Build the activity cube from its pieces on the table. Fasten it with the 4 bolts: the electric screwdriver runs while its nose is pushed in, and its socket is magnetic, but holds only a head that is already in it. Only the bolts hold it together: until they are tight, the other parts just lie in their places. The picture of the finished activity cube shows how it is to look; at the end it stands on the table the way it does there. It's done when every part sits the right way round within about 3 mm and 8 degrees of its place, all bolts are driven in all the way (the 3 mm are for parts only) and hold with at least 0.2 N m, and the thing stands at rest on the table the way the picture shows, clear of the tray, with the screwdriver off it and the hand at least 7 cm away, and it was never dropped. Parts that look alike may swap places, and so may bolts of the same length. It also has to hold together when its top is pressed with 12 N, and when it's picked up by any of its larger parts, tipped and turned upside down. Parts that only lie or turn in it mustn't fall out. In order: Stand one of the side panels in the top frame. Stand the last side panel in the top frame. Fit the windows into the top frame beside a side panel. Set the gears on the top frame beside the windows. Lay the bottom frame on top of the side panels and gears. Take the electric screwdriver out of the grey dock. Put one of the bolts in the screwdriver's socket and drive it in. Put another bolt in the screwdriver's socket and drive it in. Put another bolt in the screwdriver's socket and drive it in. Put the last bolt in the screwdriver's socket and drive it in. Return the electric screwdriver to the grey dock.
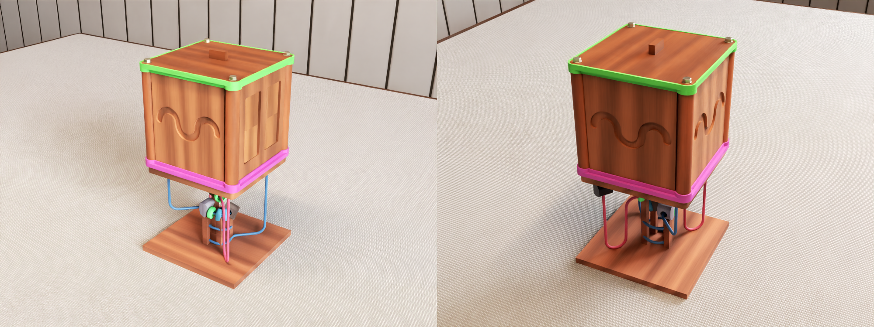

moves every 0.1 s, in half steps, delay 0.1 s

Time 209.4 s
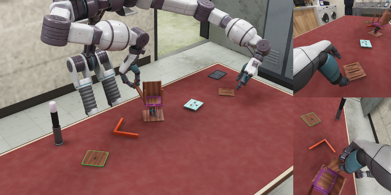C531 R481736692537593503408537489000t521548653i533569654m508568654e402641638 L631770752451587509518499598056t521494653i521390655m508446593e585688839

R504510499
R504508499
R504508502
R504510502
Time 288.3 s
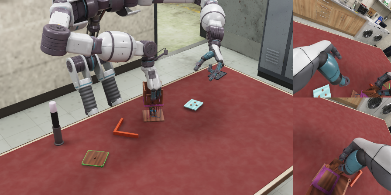C531 R506744674498595533518532407000t520545653i533567654m507564654e401650636 L571725698433559454432477569053t521492653i522392655m508446593e586667855

R498496521477500499500
R498496521476500498500
R500496520476500498500
R498500521477498499500
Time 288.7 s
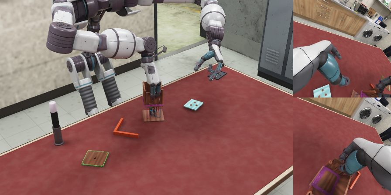C531 R506743677500599516518516403000t520545653i533567654m507564654e408648637 L571725698433559454432477569053t521492653i522392655m508446593e586667855

R498502521477500499500
R498504521480500500500
R497504520484500499500
R497504512490500500500
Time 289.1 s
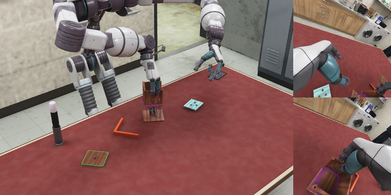C531 R505742681501600500518500402000t520545653i533567654m507564654e417648639 L571725698433559454432477569053t521492653i522392655m508446593e586667855

hold
hold
hold
hold
